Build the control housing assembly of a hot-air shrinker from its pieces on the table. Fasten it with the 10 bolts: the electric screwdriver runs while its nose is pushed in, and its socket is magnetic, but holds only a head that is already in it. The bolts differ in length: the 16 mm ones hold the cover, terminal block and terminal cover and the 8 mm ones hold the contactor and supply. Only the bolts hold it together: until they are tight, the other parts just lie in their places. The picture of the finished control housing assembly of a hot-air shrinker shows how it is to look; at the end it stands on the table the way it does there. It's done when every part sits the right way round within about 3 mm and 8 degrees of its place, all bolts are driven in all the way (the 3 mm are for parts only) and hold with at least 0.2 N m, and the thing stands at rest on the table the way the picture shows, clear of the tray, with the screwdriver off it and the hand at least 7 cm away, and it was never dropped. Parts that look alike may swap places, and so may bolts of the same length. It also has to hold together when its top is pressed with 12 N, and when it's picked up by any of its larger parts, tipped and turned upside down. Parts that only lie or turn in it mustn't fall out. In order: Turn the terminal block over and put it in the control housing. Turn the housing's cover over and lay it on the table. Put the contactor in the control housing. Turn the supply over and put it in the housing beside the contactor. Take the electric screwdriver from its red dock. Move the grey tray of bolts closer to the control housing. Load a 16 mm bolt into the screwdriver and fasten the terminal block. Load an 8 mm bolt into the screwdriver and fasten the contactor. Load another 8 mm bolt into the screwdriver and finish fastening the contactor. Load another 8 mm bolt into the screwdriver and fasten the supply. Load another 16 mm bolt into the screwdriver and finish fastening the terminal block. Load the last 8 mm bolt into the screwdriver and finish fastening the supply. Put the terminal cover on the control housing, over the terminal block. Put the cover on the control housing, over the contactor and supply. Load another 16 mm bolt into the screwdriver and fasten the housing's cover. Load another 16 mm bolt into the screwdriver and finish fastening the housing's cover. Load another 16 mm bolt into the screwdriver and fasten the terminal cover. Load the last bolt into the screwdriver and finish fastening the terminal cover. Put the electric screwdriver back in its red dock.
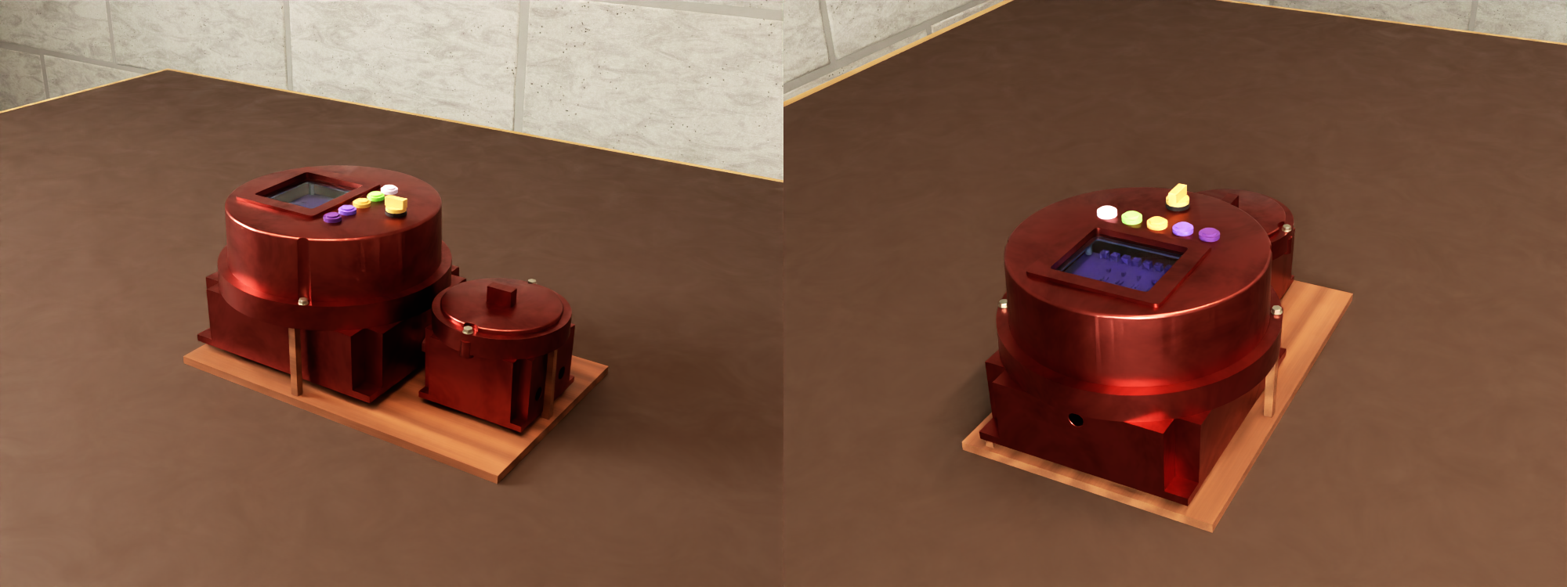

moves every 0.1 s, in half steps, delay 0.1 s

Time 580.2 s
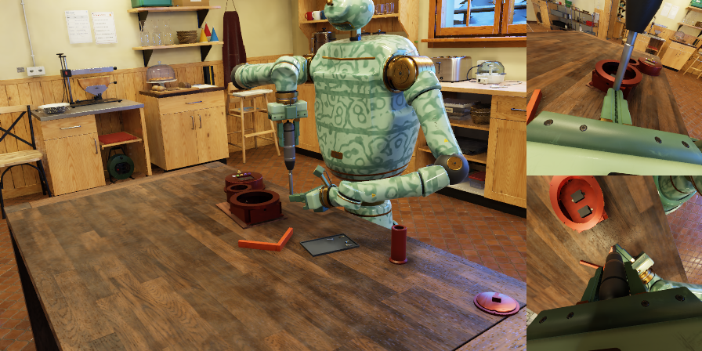C517 R514589603500600500597500523036e481541668 L514632603428522566567500574002e624604567

L500502500500500500514
L500502500500500500507
R500494500 L503498500
R500484500 L510498493
R498474506 L521494483
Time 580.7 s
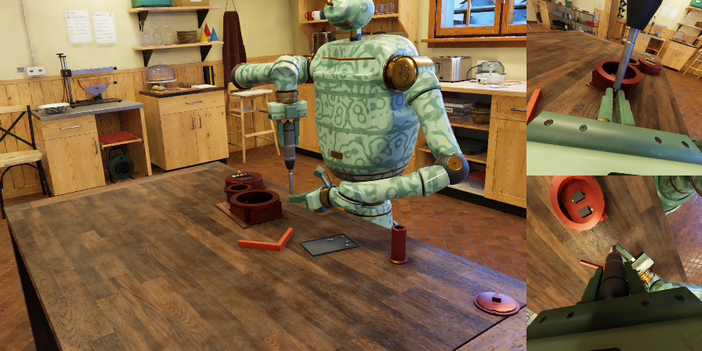C517 R514589603500600500597500523036e481541668 L514632602428522566567500574008e624604567

R485476526 L536480470
R470486550e469498547 L547464458
R455500572 L550456455
R450512582 L546456457e544464478
R449518587502500501500 L534466468
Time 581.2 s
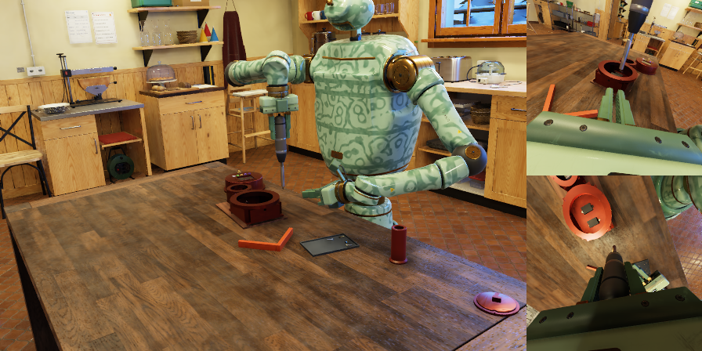C517 R507586615500600499597500523036e475539677 L525624592428523565567500574008e634596562

R449518587 L521478483
R450518585 L510488493
R452520586502500501500e481526594
R454518583
R458524574
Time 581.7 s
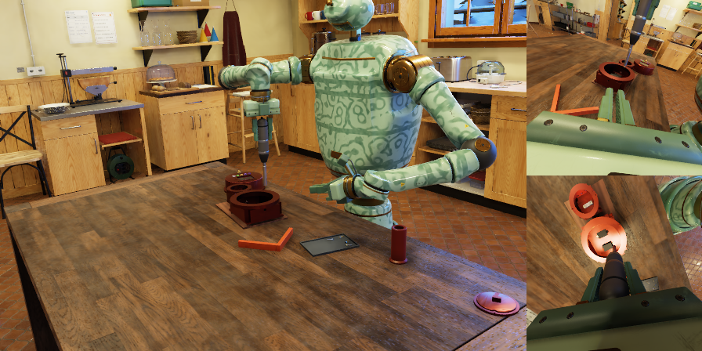C517 R492592639499600499597501523036e466546707 L529620589428523566567500574008e639592560

R474542551
R488560526
R498562506
R503552500499500502500
R503536500
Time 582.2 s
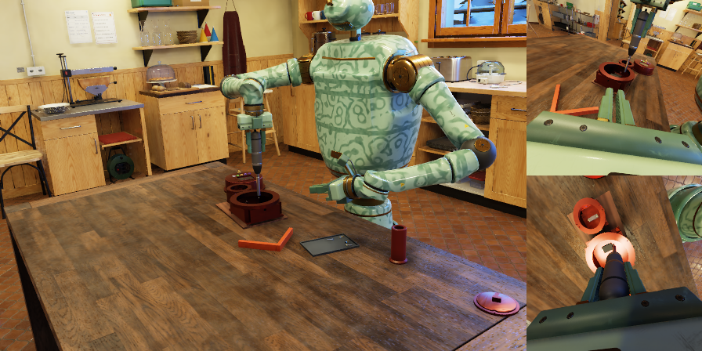C517 R488606646499600499597502523036e467556715 L529621589428522566567500574008e639592560

R502522501500500500500
R502514501
R503510500
R503504500
hold
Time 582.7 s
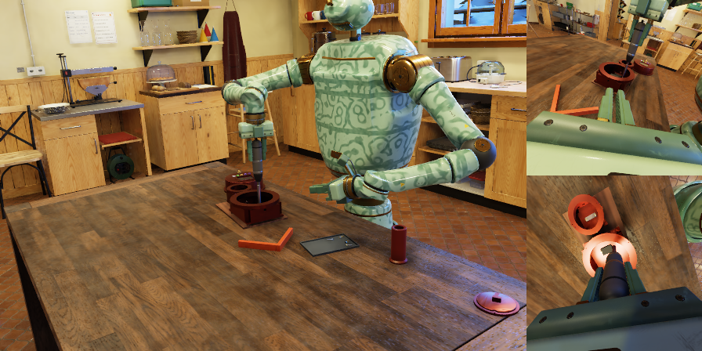C517 R488611646499600499597501523036e468559716 L529621589428522566567500574008e639592560

hold
hold
hold
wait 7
R498498499
R497500498
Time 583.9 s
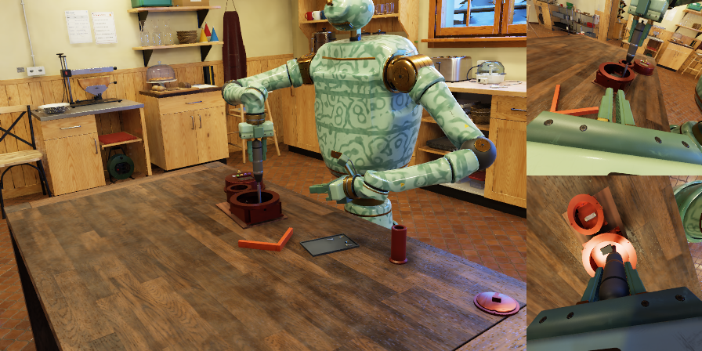C517 R488611646499600499597501523036e468559715 L529621589428522566567500574008e639592560

R497502498
R498502499
R500502500
R500502500
hold
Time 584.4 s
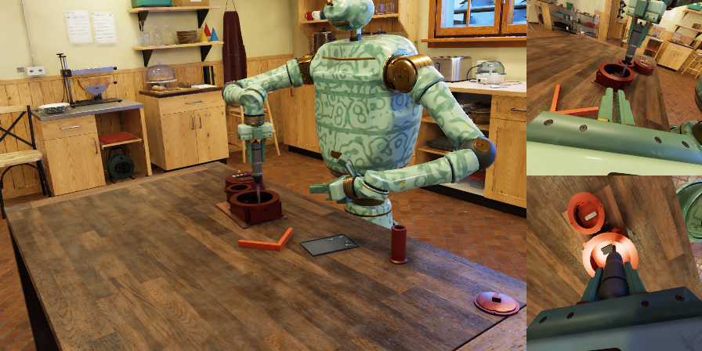C517 R488613645499600499597501523036e468560715 L529621589428522566567500574008e639592560

R500500500
R501500498
R501500498
R502502501
hold
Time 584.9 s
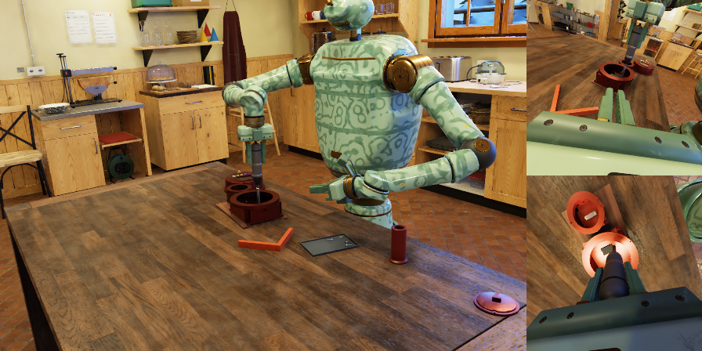C517 R488614645499600500597501523036e468561715 L529621589428522566567500574008e639592560

R500500500
R500498500
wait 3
R502498501
R502502501
R500506500
